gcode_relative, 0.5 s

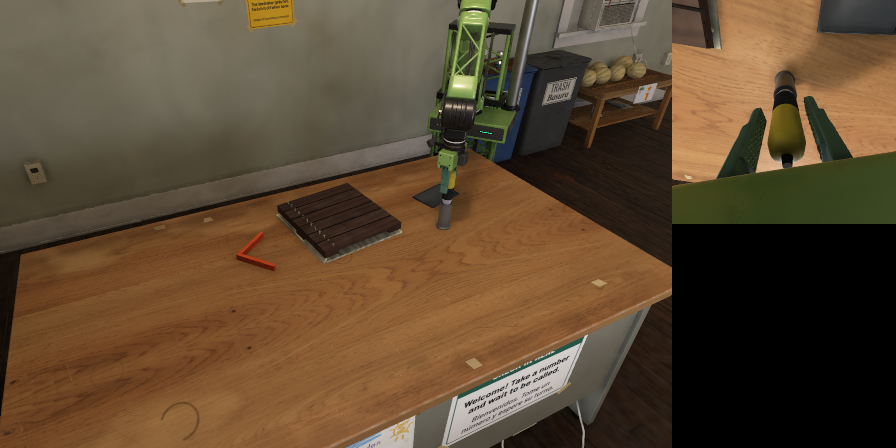R 923 154 145, -1 -1 -100, -99 13 0, 50. Base. Camera 2226 417 876, -74 -37 -56, -44 90 -1

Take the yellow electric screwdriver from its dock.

G91 G1 X1.2 Y3.8 Z-11.5 A-0.1 B0.1 C-0.1 S50.2
